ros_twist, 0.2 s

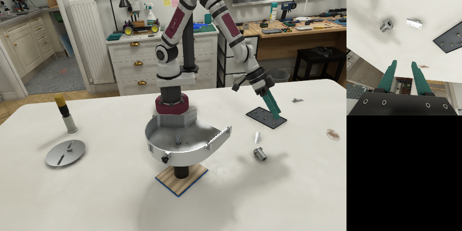R 321 386 138, 37 45 -81, -89 43 -17, 41. Camera 993 50 613, -83 -4 -56, 1 100 -9

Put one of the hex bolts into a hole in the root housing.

twist: {linear: {x: 0.004, y: 0.004, z: 0.001}, angular: {x: -0.01, y: -0.08, z: 0.05}}
gripper: {position: 0.035}
